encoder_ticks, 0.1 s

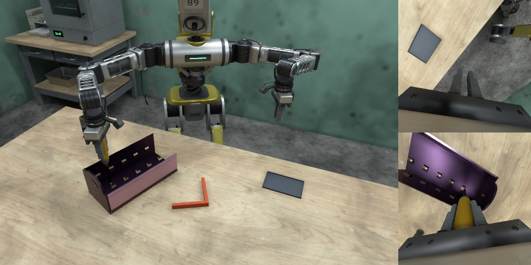R joints 90 50 -80 66 -94 99 -65, 536 -384 187, 0 0 -100, 99 -17 0, 31. L joints 87 65 -75 112 -87 102 -47, 401 291 199, 0 0 -100, -100 7 0, 13. Torso joints 356. Base. Camera 1357 -155 824, -81 11 -58, 13 99 1
3068,2620,1141,2794,977,3172,1306,31,3036,2789,1195,3320,1062,3205,1514,13,356,0,0,2048

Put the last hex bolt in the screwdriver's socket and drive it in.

3065,2623,1141,2799,977,3169,1309,0,3036,2789,1195,3320,1063,3205,1514,13,356,0,0,2048
